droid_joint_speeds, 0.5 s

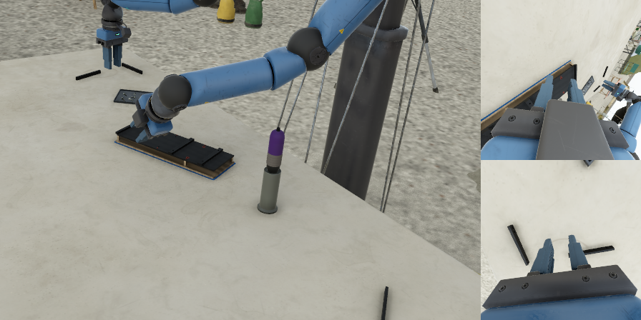R joints 55 32 52 0 -84 20, 383 -657 48, 0 0 -100, 97 26 0, 30. L joints -17 33 48 45 -72 5, 590 -93 93, 0 -69 -72, -1 -72 69, 30. Torso joints 725. Base. Camera 1216 1036 735, -57 -67 -48, -79 60 9

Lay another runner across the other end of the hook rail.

[0.13, -0.05, 0.06, 0.00, -0.01, -0.11, 0.68, 0.00, 0.00, 0.01, 0.00, 0.00, 0.00, 0.68, 0.000, 0.000, 0.000, 0.000]
